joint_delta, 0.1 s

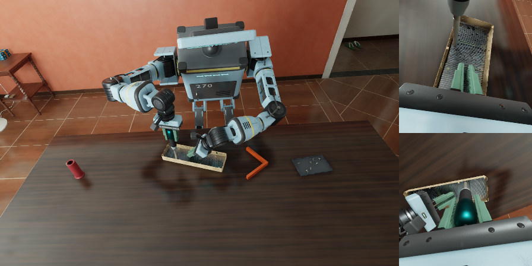R joints 132 43 -87 104 -82 97 77, 514 -204 167, 1 0 -100, -27 -96 0, 34. L joints 100 9 -75 79 -83 62 -47, 501 -134 35, -19 -68 -71, -96 27 0, 8. Torso joints 315. Base. Camera 1240 -22 887, -72 -5 -69, 0 100 -8

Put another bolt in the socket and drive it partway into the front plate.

R497501498500499497499485 L500499500499500500499501
